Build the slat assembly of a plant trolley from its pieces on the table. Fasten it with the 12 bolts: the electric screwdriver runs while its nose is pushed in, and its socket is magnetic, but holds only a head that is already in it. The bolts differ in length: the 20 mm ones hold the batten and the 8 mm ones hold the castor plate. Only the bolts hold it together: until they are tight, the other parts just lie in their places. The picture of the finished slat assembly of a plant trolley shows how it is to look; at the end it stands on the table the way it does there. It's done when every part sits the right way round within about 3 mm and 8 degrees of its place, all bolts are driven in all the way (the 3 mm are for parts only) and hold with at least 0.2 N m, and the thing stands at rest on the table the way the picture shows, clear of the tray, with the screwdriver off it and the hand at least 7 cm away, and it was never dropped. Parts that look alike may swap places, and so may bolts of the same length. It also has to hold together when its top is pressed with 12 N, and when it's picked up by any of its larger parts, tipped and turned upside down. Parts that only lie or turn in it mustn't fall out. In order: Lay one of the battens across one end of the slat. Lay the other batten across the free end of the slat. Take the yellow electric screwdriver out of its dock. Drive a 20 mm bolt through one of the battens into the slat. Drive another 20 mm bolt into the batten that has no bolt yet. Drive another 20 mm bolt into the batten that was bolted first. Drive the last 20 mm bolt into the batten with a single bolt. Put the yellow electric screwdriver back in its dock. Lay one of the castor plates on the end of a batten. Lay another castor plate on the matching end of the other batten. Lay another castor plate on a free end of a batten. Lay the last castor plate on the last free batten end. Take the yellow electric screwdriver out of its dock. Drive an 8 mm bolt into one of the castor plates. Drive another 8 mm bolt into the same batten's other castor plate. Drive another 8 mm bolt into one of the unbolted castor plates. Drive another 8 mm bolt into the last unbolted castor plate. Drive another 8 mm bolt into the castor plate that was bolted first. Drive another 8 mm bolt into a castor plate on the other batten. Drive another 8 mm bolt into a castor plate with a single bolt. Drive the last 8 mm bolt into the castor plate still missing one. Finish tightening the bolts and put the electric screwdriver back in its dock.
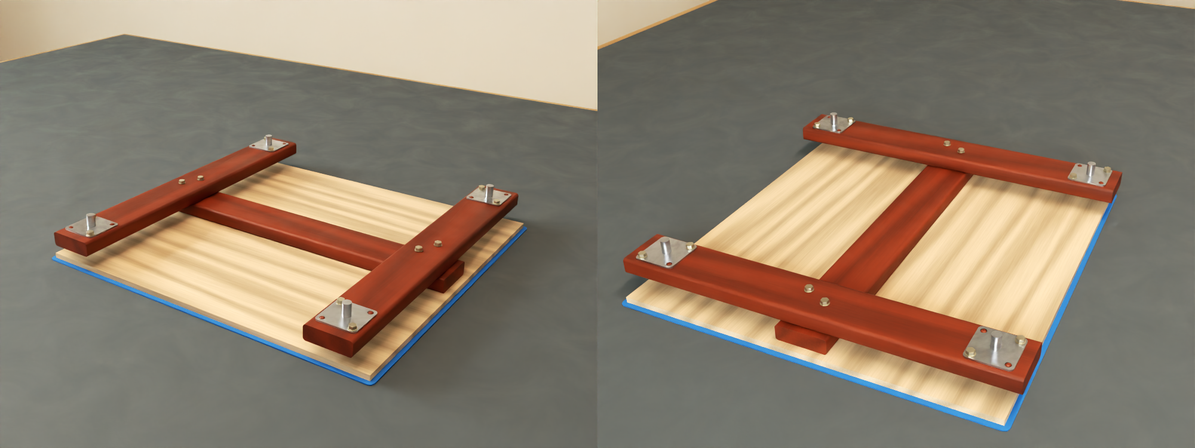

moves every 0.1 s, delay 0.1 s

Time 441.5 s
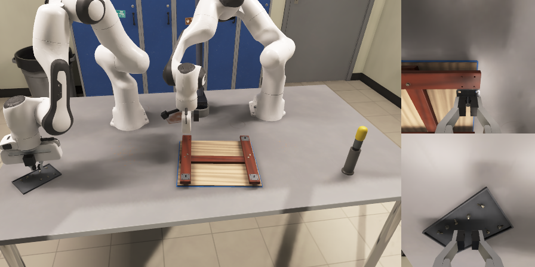C533 R349694483500600499598500521010e395553537 L490683541500600501497499600006e533567630

R500507500500508500500 L500512500
R500509500500508500500 L499516500
R500509500500505500500 L499516500
R500508500 L500512500e496503494
R500506500500501500500 L500507500500499500500e499498492
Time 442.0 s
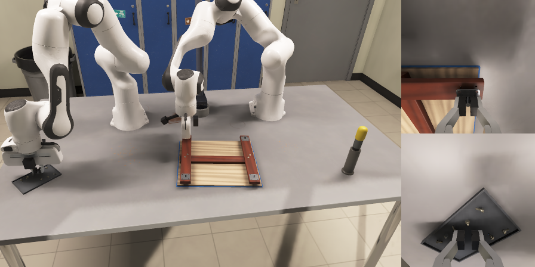C533 R349698483500600500599500510010e394556534 L490690541501600501497499600006e530571628

R500505500 L500504500
R500503500 L500502500500500500500e501497495
R500503500 L500502500
L500502500
R500501500 L500503501
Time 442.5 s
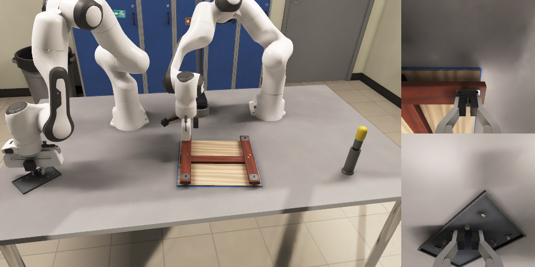C533 R349700483500600500600500509010e393557533 L490692541501600501496500600006e530570626

R500501500 L500503501
L500504501
hold
R500500500500500500490
hold
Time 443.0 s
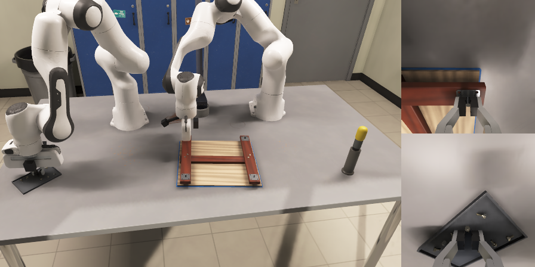C533 R349700483500600500600500509010e393558533 L490692541501600501496499600006e530570626

hold
hold
hold
hold
hold
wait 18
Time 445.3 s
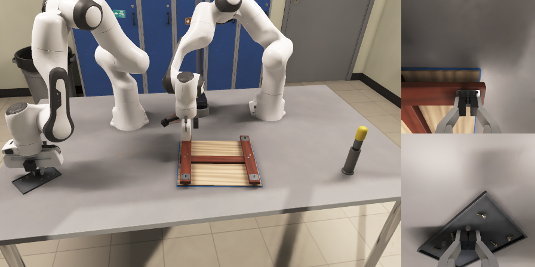C533 R349700483500600500600500509002e393558533 L490692541501600501496499600006e530570626

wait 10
L500502500500500500514
hold
L500501500
L500500500
hold
L500496500
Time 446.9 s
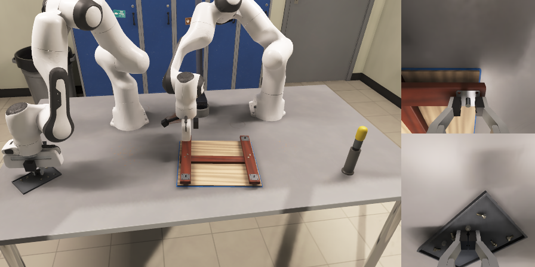C533 R349700483500600500600500509002e393558533 L490692541501600501496499600020e530570626

L500493500
L500486500
L500480500
L500480500
L500486500
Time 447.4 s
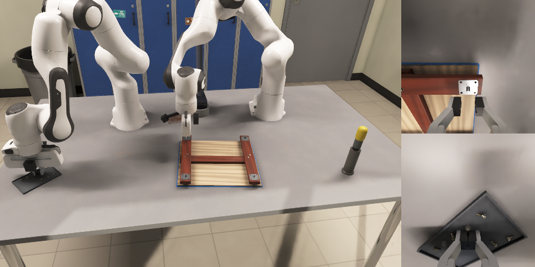C533 R349700483500600500600500509002e393558533 L490684541501600500496500600020e534565626

L500493500
L500497499
hold
hold
hold
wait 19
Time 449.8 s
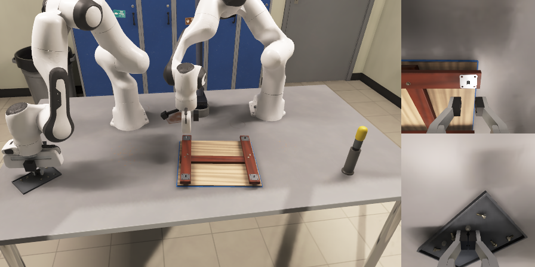C533 R349700483500600500600500509002e393558533 L490683541501600501496499600020e535564627

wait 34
L500499500500500500536
R500496500 L501497500
R500492499 L503494500e503498504
R504485499500501499500 L511490498
R511482500502503497500 L520486494500499500500
R524481500504506494500 L533486490500498500500
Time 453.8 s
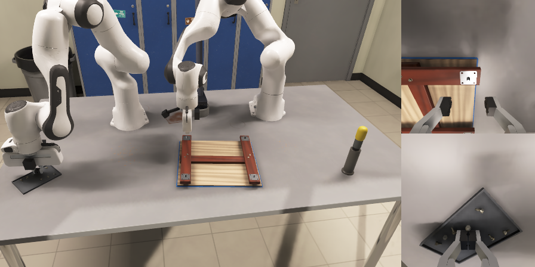C533 R351696483501600500600499508002e396554536 L493679541501600500496500600056e538561627

R538485501506508491500 L542487489500498499500e517484497
R547487501508510489500 L548487487500497499500
R552488501510512487500 L549487487500497500500e518484496
R555489500511512487500 L549487486500497500500
R555488500511512487500 L549488487500497499500
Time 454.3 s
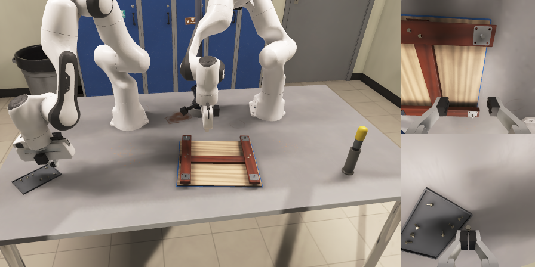C533 R373688484520597511598481489002e403548542 L516672535501600500492500600056e548552625

R555488500512512487500 L549487486500497499500e514490498
R554489500512512487500 L549487486500497499500
R554489500513511488500 L548487486500497499500
R553489500513511488500 L549488487501497499500
R554489499514511489500 L549488487500497500500
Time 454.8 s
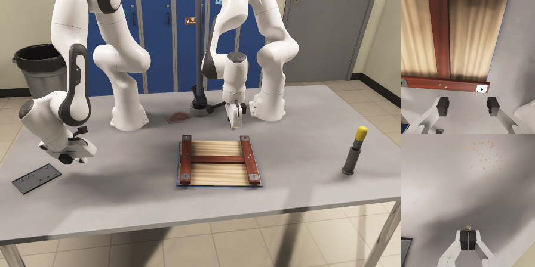C533 R402682484544587524586467463002e408547543 L542665528501600500487500599056e555547624

R555489500515510489500 L549487486500497500500
R555489500515510489500 L550486486500497499500
R553490499515510489500 L550486486500497499500
R554490499516509489500 L549487487500497499500
R554490500517508490500 L549488487500497499500
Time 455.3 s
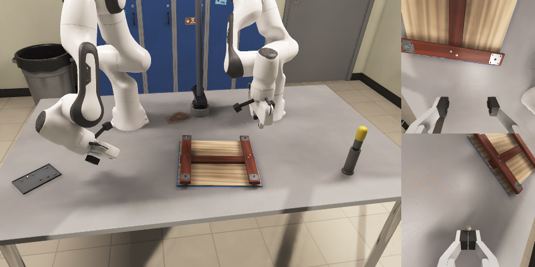C533 R430677484564568535571466438002e412548540 L568658521500600501482499598056e557545621

R555490501517508490500 L549488487500497499500
R554490500517508490500 L550487487500497500500
R554490500518507490500 L550487487500497500500
R554490500518506491500 L550488487500497500500
R553490500518505491500 L549488487500497499500
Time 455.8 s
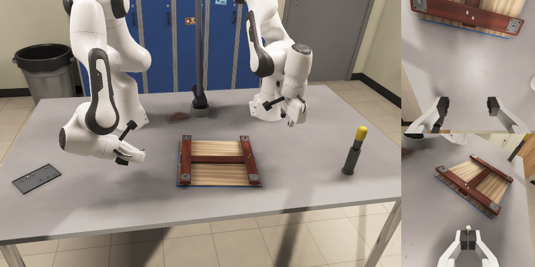C533 R459671485578544544557478420002e416553533 L594652515500600501477499597056e561543612

R553490500518505491500 L549488488500497499500
R551491501517504491500 L549487487e521493480
R548492502515504492500 L549488486499497500500
R541495504512503494500 L549488486
R533498506507502497500 L548488486500497499500
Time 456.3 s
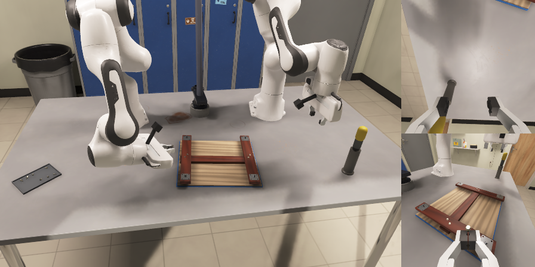C533 R485666486586519548549497413002e420559526 L620645508499600501473499596056e573540601

R525501508503501498500 L548488486500497499500e536495485
R521502509 L548489487500497500500
R515502508 L549489487500497500500
R509501505 L546490487499497499500
R503501502 L537495490
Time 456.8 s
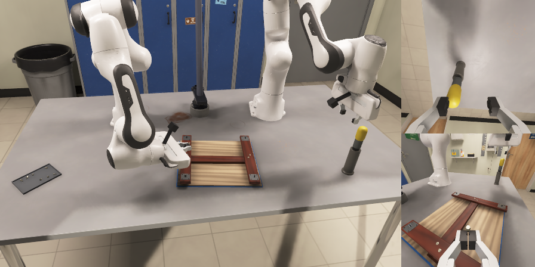C533 R496667490587514548548499412002e423560526 L646639502500600501468498595056e595538595

L526501493500499500500
R500500500 L513505496500499500500
L505506498
L500504499
hold
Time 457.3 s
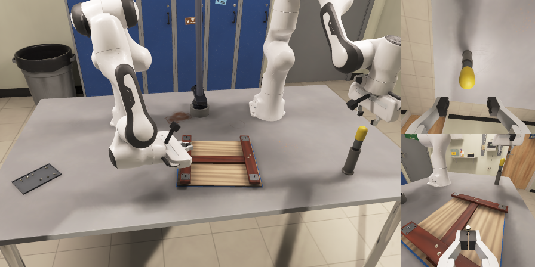C533 R497667490587514548548499412002e423560526 L656640499500600501466499594056e607539595

hold
R500500500
hold
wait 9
L500502499
L499506499501500499500
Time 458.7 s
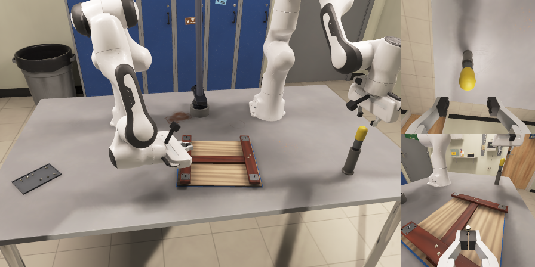C533 R497667490587514548548499412002e423560526 L656640499500600501466499594056e607539595

L499513499501500498500
L498519499501500498500
L499522500501500498500e521506497
L500522499
L500520499
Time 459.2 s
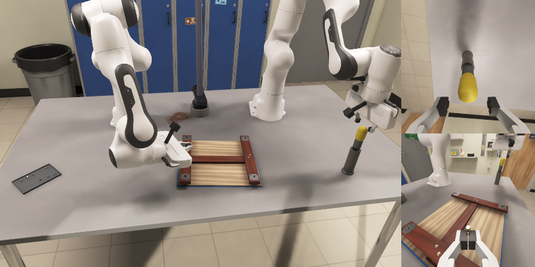C533 R497667490587514548548499412002e423559526 L656649499503600503466498594056e617541595

L500518500
L500513500
L500508500
L500504500
hold
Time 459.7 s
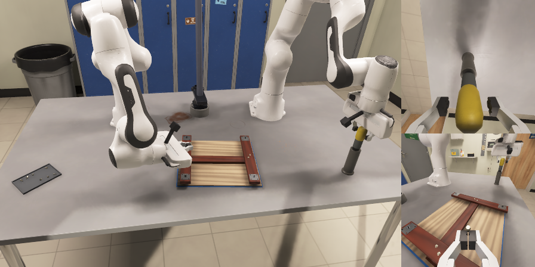C533 R497667490587514548548499412002e423559526 L656656499503600503466499594056e623543594

hold
L500500500500500500460
L500500500500500500460
L500500500500500500460
L500500500500500500463
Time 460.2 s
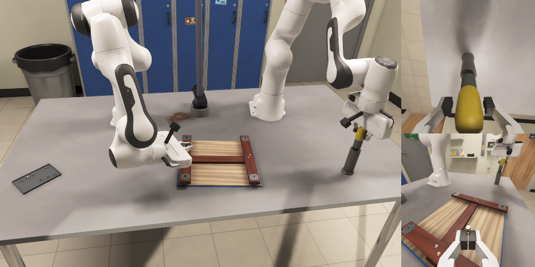C533 R497667490587514548548499412002e423560526 L656656499503600503466499594035e624543594

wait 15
L500498500
L500494500
L500488500
L500478500e479493502
L500472500
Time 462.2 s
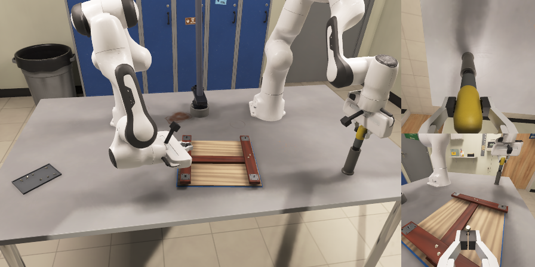C533 R497667490587514548548499412002e423560526 L656654499503600503466499594035e622543594

L500468500
L500467500
L500465499
L501466500
L501466500e472498500
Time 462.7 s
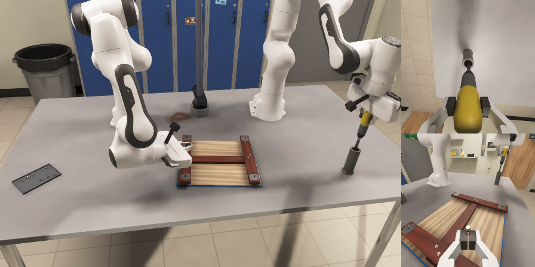C533 R497667490587514548548499412002e423560526 L656638499503600502466499594035e605538595

L499467500
L496469500
L490472500
L479479500
L467487499
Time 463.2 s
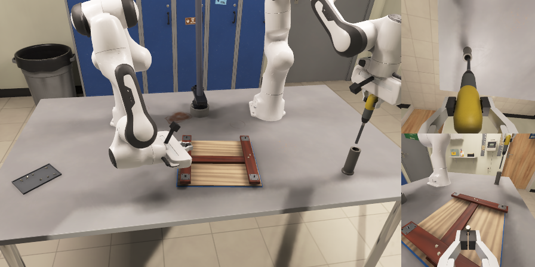C533 R497667490587514548548499412002e423560526 L653620499503600502466499594035e586538595

L456493500e466504508
L450496500
L447497499
L447497498
L447497499
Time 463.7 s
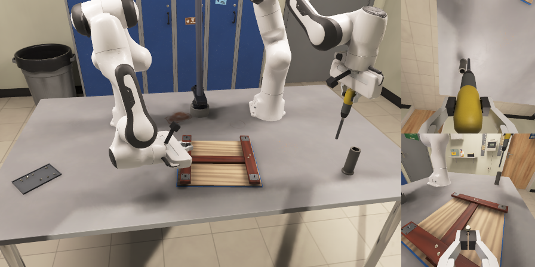C533 R497667490587514548548499412002e423560526 L631618498503600502466499594035e571541599

L447497499e478507516
L447498499500501501500
L447498499
L447497499
L448496498499500500500
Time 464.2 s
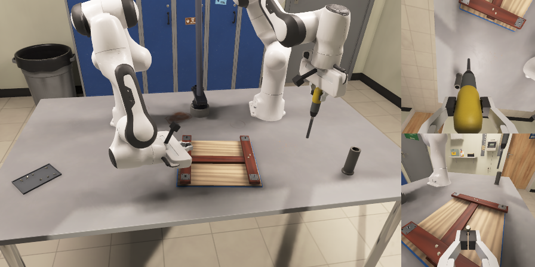C533 R497667490587514548548499412002e423560526 L603617497503600502466499594035e558545607

L449497498
L448497499e492505511
L447498499
L447497499
L447498499
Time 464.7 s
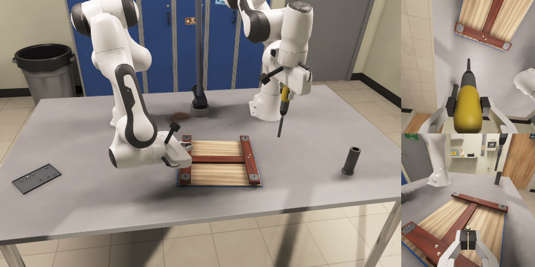C533 R497667490587514548548499412002e423560526 L575616496503600501466500594035e552548613

L447497499
L447497499
L448497499
L448497499
L448497499
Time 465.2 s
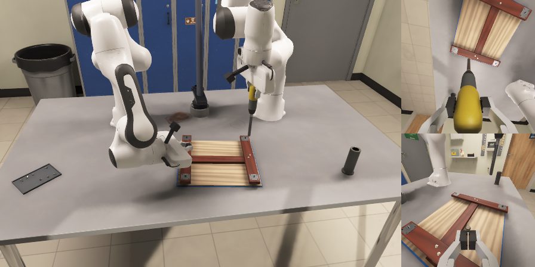C533 R497667490587514548548499412002e423559526 L544615495504600501466500594035e547552614

L447497499
L447497498499500501500
L447497498e489509493
L449498498
L453499498
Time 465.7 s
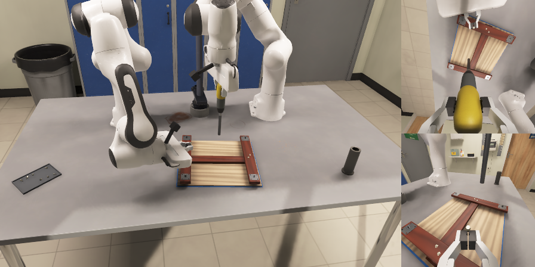C533 R497667490587514548548499412002e423559526 L519613494503600501466500594035e543554611

L460501497
L469503495e489511490
L479504494
L487503495
L493501496
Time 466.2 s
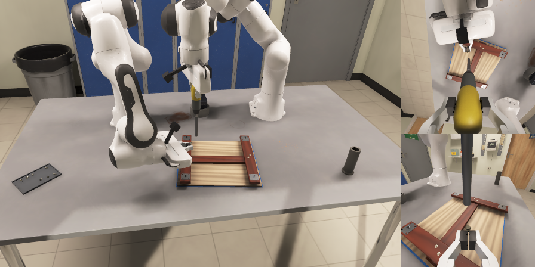C533 R497667490587514548548499412002e423559526 L499615492504600501466500594035e537560605

hold
hold
hold
hold
hold
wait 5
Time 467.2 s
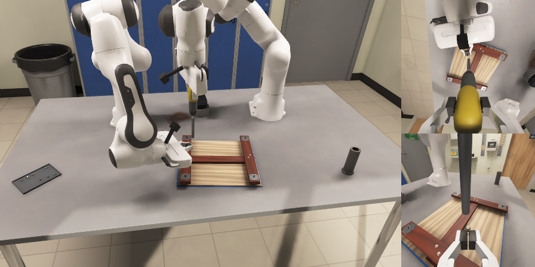C533 R497667490587514548548499412002e423560526 L498615491503600501466501594034e537561604

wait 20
L499500499
L497502497
L495504496
L495506496
L496506497
L499505499499500500500
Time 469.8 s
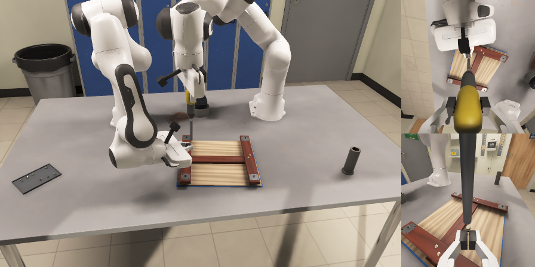C533 R497667490587514548548499412002e423559526 L496618490503600501466501594034e536562602

L500504500
L500504500
L499504500
L500504500
L500506500
